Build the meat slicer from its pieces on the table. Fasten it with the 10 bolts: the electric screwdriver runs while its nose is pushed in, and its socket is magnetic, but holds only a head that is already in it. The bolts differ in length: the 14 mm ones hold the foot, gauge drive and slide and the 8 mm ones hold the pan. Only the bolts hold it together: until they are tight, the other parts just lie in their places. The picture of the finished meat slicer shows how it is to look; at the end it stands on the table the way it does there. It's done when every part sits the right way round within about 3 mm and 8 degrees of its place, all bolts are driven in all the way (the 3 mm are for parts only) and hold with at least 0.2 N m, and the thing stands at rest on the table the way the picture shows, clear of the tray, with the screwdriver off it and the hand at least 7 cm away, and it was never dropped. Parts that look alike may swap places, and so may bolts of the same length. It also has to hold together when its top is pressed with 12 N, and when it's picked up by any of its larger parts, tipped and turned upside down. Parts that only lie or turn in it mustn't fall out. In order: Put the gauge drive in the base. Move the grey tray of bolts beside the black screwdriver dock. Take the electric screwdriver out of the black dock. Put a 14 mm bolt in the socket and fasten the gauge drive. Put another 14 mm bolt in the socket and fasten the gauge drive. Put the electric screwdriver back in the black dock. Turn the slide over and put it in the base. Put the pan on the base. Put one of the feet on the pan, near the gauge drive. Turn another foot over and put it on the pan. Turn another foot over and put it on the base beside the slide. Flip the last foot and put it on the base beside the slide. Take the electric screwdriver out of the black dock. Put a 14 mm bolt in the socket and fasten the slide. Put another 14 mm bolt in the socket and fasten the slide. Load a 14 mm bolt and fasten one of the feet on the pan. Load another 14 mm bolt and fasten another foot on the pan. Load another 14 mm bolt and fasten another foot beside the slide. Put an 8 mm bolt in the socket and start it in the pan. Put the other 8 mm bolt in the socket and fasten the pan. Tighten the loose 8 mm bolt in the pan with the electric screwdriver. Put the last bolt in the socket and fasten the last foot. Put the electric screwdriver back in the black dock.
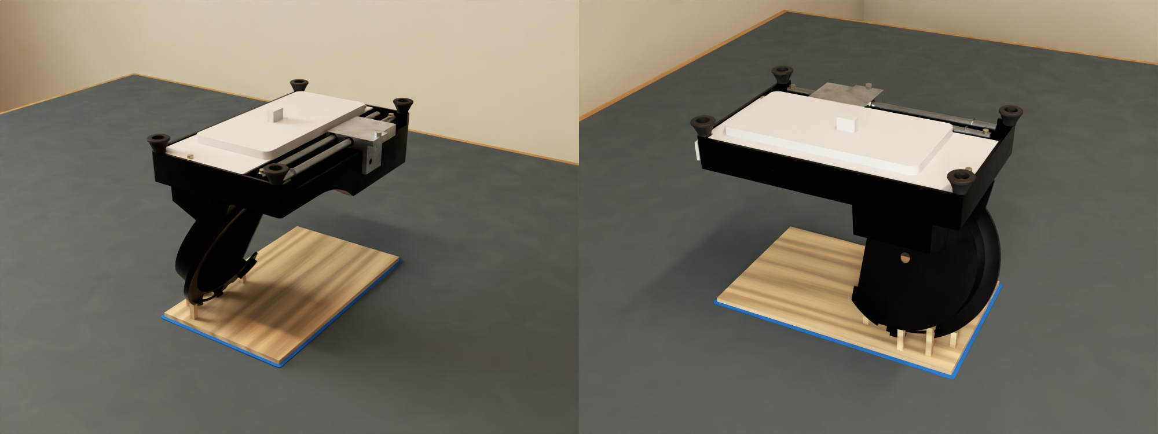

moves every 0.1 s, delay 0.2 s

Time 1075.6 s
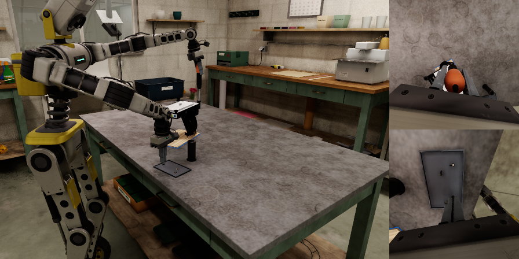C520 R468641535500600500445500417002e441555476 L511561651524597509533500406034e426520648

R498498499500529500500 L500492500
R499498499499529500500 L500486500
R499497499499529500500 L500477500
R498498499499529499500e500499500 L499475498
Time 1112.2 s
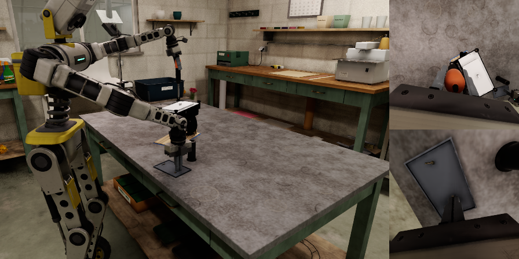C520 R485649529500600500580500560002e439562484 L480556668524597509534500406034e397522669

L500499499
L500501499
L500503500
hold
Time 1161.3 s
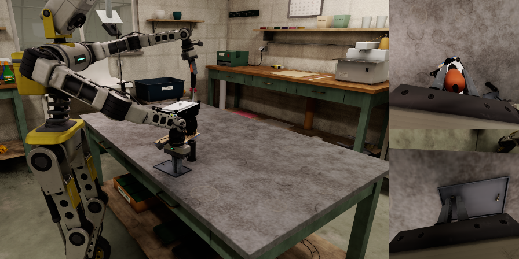C520 R484649525500600500422499563013e437564478 L502561654524597508534500406034e418519656

hold
hold
hold
R500501500500500500504
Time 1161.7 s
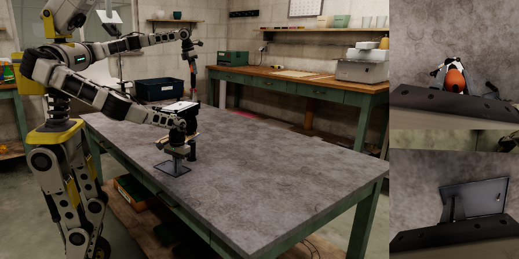C520 R484649524499600500422499563006e437564478 L502561654524597508534500406034e418519656

R499501500500500500504
R500501498
R499501498
hold
R499501498
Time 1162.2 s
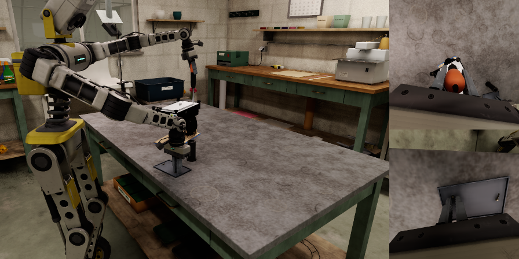C520 R484649525499600501422499563010e437564478 L502561654524597508534500406034e418519656

R499501498500500500497
hold
R498501499
R499501498500500501495
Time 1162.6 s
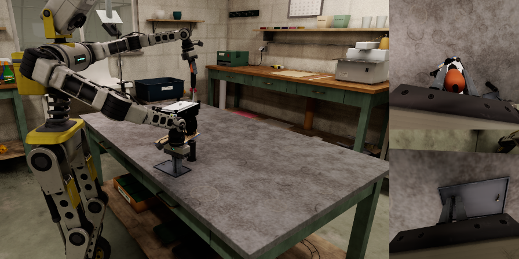C520 R484649524500600500422500563004e437564478 L502561654524597508534500406034e418519656

hold
hold
hold
hold
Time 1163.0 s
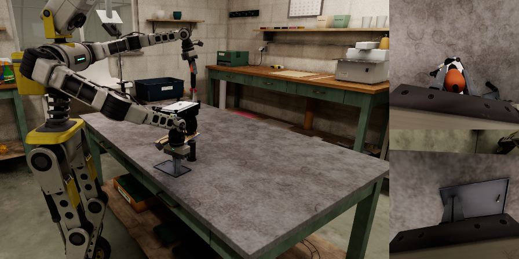C520 R484649524499600501422499563002e437564477 L502561654524597508534500406034e418519656

hold
hold
hold
hold
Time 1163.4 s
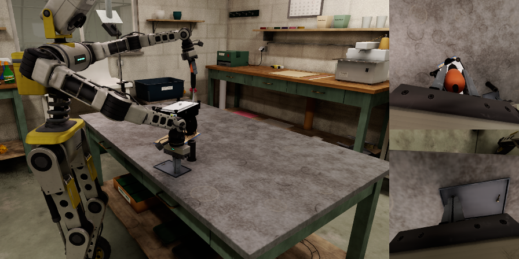C520 R484649524499600501422499563002e437564477 L502561654524597508534500406034e418519656

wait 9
L500500499
hold
L499501499
hold
hold
L500500500
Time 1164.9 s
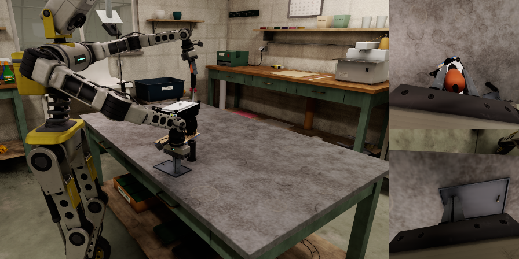C520 R484649524499600501422499563002e437564477 L502561654524597509534500406034e418519656

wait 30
R500499500
R499494500 L500501499
R500488500 L500502499
R500482500499502500500 L500504499
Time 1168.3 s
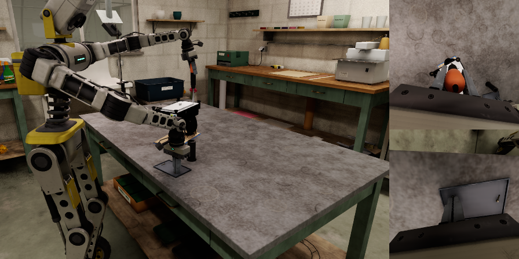C520 R483649524499600501422499563002e437564477 L502561654524597508534500406034e418519656

R497482497497507503500 L500506500
R494487493495514506500 L499506500
R490493490493520508500 L499506500
R487496489492524511500 L500506500
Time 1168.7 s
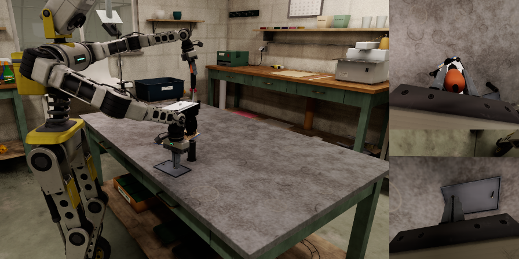C520 R483643523498600499425499567002e438561475 L502561654524597509534500406034e418520656

R486497488492525512500
R485497489493525513500e502500507
R484497491494526514500 L500506500
R485495492496526514500
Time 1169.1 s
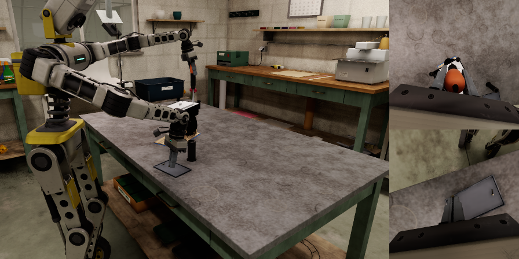C520 R477640518481598491452499588002e439561477 L502562654525596509534500406034e418520657

R484495494497525514500
R484495495498525515500
R483495498500526515500
R483493501502526514500 L501505501
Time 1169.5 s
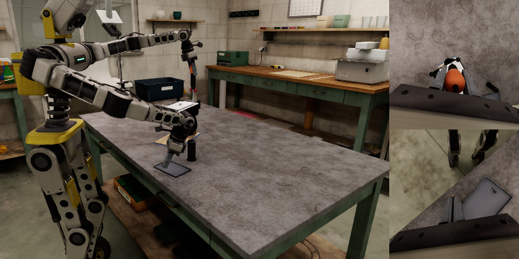C520 R470638514458590497490499600002e438562478 L502562654525596509534500406034e418520657

R484492504503526514500 L501504500
R486492509505526514500e492506483 L501502500
R489492513506525513500 L501500500
R492492517507525512500 L500499501
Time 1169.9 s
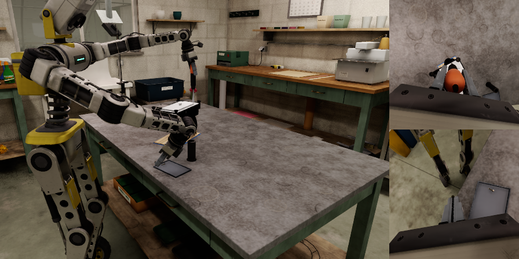C520 R463635515441579519530500595002e436566473 L502562654524597509534500406034e418520656

R495493519509526512500
R498493519510526511500
R500494520511526510500
R502494521512526509500 L501500500
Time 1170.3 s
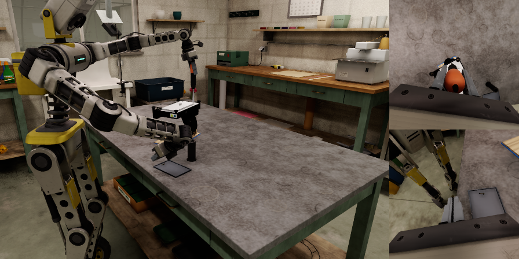C520 R459631522441563550565500576002e431570466 L502561654524597508534500406034e418520656

R503494521512526507500
R504494520513526506500e475515480
R505494519514526505500
R506494518514526503500
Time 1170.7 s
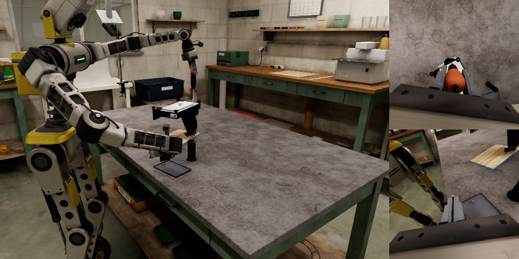C520 R460629531460545580589500545002e421577458 L502561654524597508534500406034e418520656

R506495515512523502500
R504496510509516501500
R503498506506510500500
hold
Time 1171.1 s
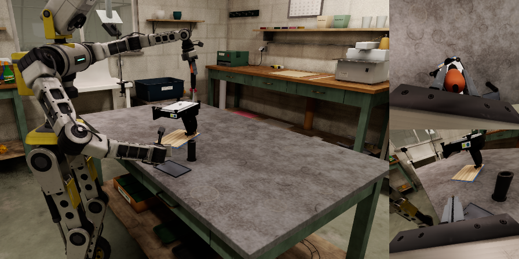C520 R462626538492526596600500509002e409584452 L502561654524597508534500406034e418520656

hold
hold
hold
hold
hold
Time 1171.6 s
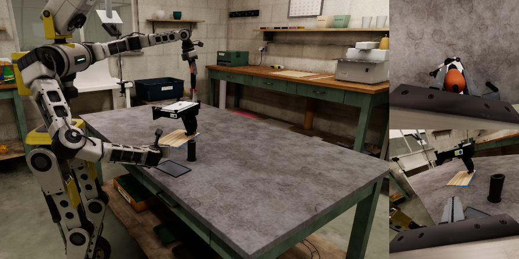C520 R463625540500520598600500500002e406587452 L502561654524597508534500406034e418520656

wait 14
L500500500
L500499500
L499497500
L499492500
L500487500
L500481500
R500500500 L499478499
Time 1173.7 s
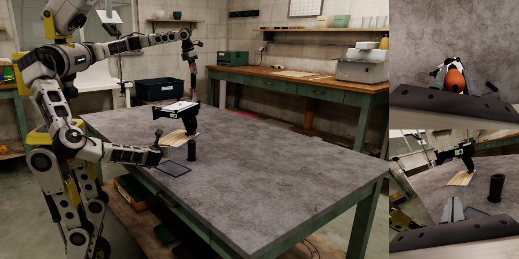C520 R463626540500521598600500500002e406587452 L502561654524597508534500406034e418520656

L499477498
L499477495
L497480488
L494485479
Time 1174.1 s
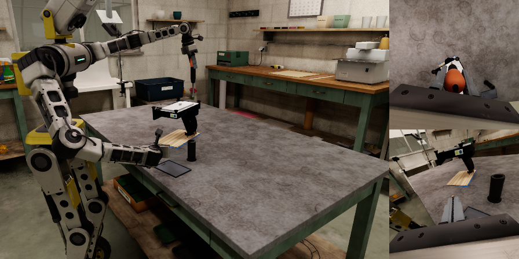C520 R463625540500520598600500500002e406587452 L502552654524597508534500406034e419516655

L490490469e497493501
L488494462
L485497459
L484499458
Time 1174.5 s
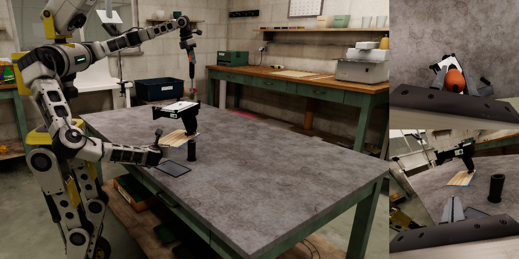C520 R463625540500520598600500500002e406586452 L500545645524597509534500406034e419513654

L486501458e502496497
L487502458
L486502458
L486503458
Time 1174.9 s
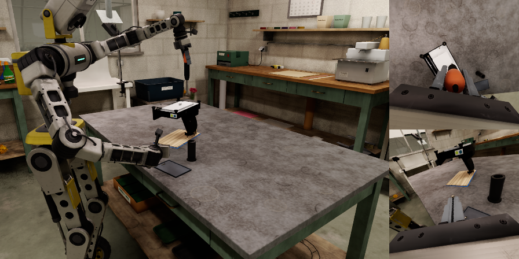C520 R463625540500520598600500500002e406586452 L493545627524597509534500406034e418512654

L486504458
L485505458e509494487
L485506457
L486505457
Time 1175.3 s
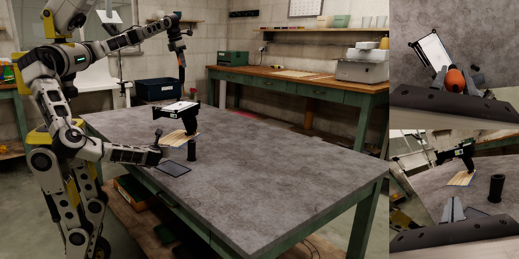C520 R463625540500520598600500500002e406586452 L487547608524597509534500406034e422511650

R500499500 L486506456
L486508456
L486511457e514495476
L486513458
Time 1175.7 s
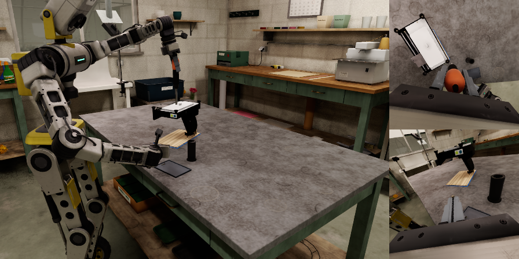C520 R463625540500520598600500500002e406587452 L481550589524597509534500406034e427509642

L486514459
L486515460
L487516461
L487518462
